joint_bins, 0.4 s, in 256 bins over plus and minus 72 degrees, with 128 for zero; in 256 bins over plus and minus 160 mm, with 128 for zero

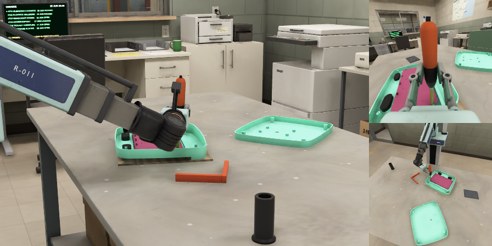R joints 5 62 51 51 105 -69 61, 658 149 152, 51 86 6, 86 -51 -6, 29. Torso joints 675. Base. Camera 56 -1239 473, 40 89 -23, 91 -41 -1

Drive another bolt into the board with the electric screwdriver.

128 127 129 129 129 126 127 0 128 128 128 128
